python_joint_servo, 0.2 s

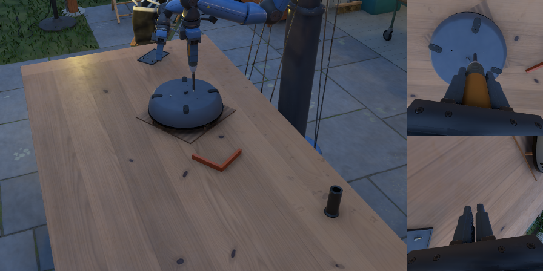R joints 35 4 67 39 -69 -20, 461 -326 831, 42 42 -81, 36 74 57, 10. L joints -16 18 94 0 -112 -2, 516 92 1033, -1 0 -100, 30 95 0, 34. Torso joints 845. Base. Camera 1331 1519 1855, -42 -69 -59, -85 52 -1
right.servo_j([0.616, 0.074, 1.165, 0.673, -1.207, -0.346])
right.gripper.move(0.010)
left.servo_j([-0.273, 0.311, 1.636, 0.004, -1.955, -0.030])
left.gripper.move(0.034)
torso.move(0.845)
base.move(0.000, 0.000, 0.000)

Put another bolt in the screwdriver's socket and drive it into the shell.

right.servo_j([0.637, 0.103, 1.146, 0.576, -1.182, -0.621])
right.gripper.move(0.013)
left.servo_j([-0.237, 0.305, 1.646, -0.003, -1.958, -0.069])
left.gripper.move(0.022)
